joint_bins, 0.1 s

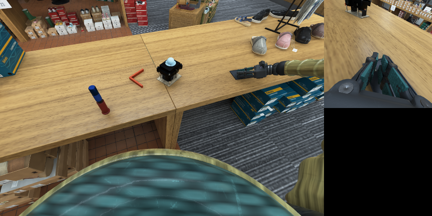R joints 102 46 25 56 27 -64 -119, 907 -505 33, 34 80 -49, 92 -39 0, 12. Torso joints 576. Base. Camera 124 3 655, 59 3 -81, 6 -100 0

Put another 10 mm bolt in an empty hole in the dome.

128 128 128 128 128 128 128 13 128 128 128 128
